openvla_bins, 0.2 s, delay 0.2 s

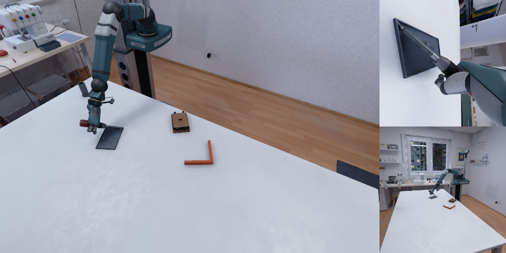R -502 27 1011, -54 72 44, 34 66 -67, 0, tips 35 65 102, 20 39 66, 5 40 64. Base. Camera 780, 2 -70 -71

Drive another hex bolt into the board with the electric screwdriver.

129 128 129 128 128 128 0 128 128 128 128 128 128 128 128 128 128 128 128
